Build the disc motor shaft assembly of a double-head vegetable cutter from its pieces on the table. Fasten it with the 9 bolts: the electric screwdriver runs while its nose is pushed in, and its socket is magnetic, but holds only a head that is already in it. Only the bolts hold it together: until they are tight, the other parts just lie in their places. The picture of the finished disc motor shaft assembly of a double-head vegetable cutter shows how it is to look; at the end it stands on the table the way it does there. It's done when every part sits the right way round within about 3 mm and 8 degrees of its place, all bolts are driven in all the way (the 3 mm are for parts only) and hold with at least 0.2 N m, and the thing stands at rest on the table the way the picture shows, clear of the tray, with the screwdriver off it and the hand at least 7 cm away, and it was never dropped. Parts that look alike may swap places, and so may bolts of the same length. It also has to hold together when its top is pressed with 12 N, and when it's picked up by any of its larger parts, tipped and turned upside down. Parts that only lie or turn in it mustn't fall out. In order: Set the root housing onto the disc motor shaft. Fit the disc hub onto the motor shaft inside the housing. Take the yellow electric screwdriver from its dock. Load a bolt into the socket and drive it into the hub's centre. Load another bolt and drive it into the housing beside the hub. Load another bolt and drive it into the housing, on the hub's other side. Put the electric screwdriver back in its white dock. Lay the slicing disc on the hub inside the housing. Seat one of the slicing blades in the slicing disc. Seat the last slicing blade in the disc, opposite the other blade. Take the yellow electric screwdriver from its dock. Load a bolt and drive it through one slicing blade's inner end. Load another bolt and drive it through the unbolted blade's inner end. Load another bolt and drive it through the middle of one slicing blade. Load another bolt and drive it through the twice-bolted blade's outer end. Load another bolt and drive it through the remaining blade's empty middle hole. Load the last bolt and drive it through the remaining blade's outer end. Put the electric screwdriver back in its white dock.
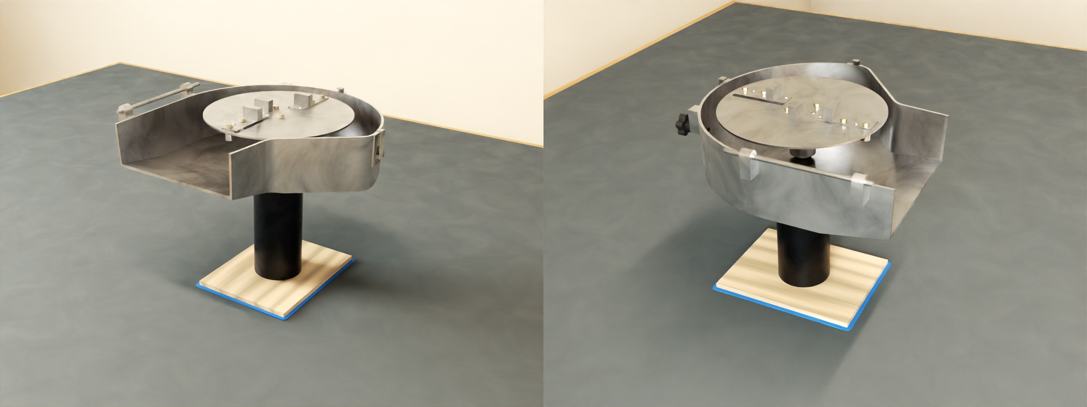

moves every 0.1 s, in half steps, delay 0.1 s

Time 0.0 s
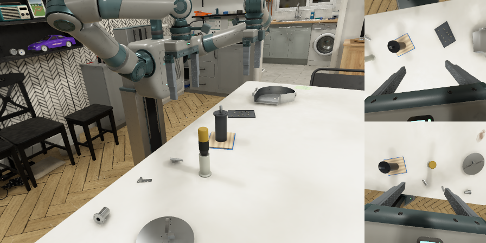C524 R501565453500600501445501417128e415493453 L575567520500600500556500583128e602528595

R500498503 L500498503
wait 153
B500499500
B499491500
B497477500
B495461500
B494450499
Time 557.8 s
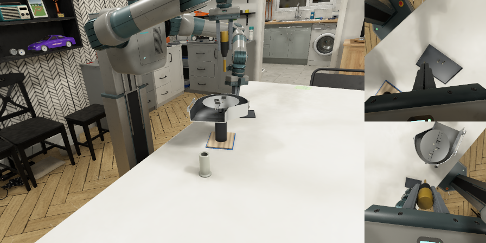C524 R549545539501600501401501511036e510487463 L565627565485598486581520555002e582538655

R496496498 L491458482485446539500
L492458483486448541500
L492458483489448541500
L491458484491450544500
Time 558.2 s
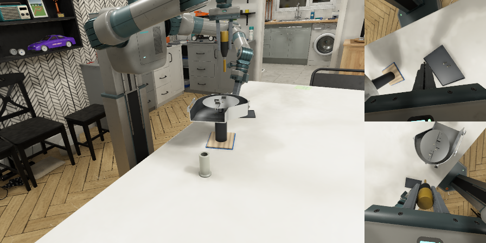C524 R549545539501600501401501511036e510487463 L564621563471591471555541573002e579535662

L492458483492452546500
L492458483493454550500
L492458483496454551500
L492456483497456552500
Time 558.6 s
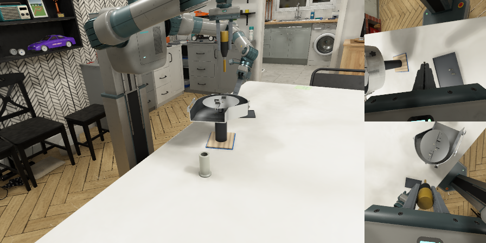C524 R549545539501600501401501511036e510487463 L563615560458580458520554582002e576534668

L492456483498458554500
L494454482500460556500
L494454482501464557500
L495454484504466558500
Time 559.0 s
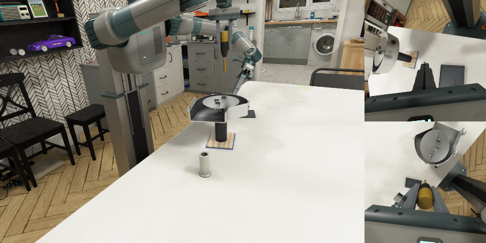C524 R549545539501600501401501511036e510487463 L562608558447565446484555582002e574535670

L493454485505470559500
L493454485506472561500e501512494
L493454485507474562500
L495454486509476564500
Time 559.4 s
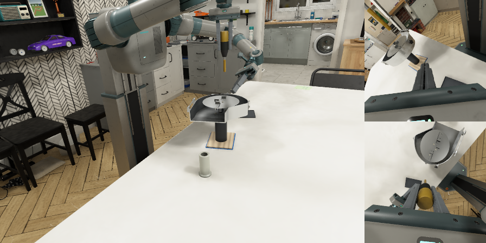C524 R549545539501600501401501511036e510487463 L562601555438547437453541578002e573537671

L495454486509478564500
L496452485509482564500
L495456486508484560500
L496464488508488550500
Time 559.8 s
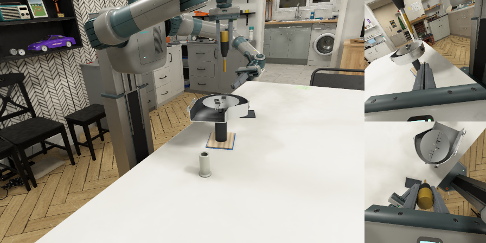C524 R549545539501600501401501511036e510487463 L561593553432527432433517573002e573540670

L497474492505492536500
hold
hold
hold
